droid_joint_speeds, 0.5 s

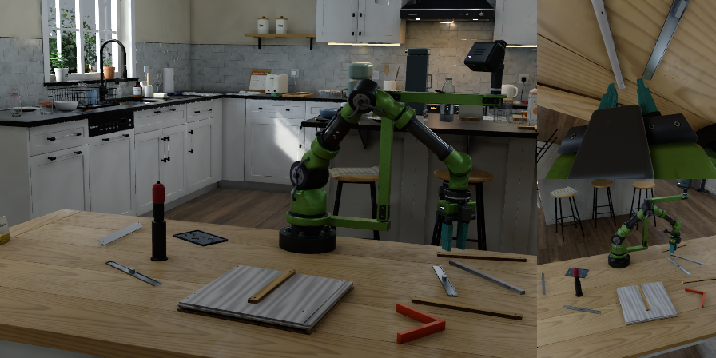R joints -54 36 38 102 -44 60 47, 51 422 821, 0 -1 -100, 65 -76 0, 37. Camera 1947 514 1327, -93 -31 -18, -31 95 2

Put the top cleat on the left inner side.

[0.02, 0.09, 0.12, 0.02, -0.17, -0.01, 0.17, 0.61]
